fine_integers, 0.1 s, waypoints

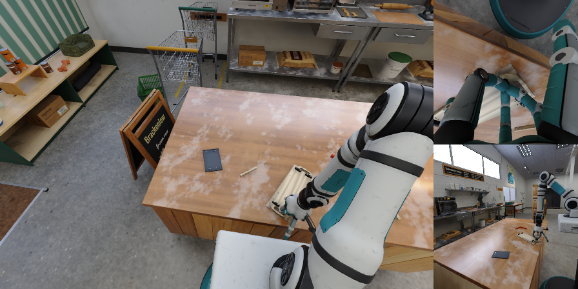R 356 -85 28, 6 9 -99, 50 86 10, 0, tips 0 -7 132, 106 -34 135, 5 5 133, -6 7 133, -106 -35 135. Base. Camera 17 197 900, 61 9 -78, 15 -99 0
35571,-8527,2834,8094,29994,1550,0,0,-732,13200,10580,-3446,13476,489,543,13273,-554,683,13265,-10601,-3450,13483,0,0,0

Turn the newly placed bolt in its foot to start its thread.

35853,-8811,2739,9140,29694,1646,0,0,-638,13144,10580,-3446,13576,385,447,13165,-460,595,13219,-10623,-3388,13484,-4,-21,0
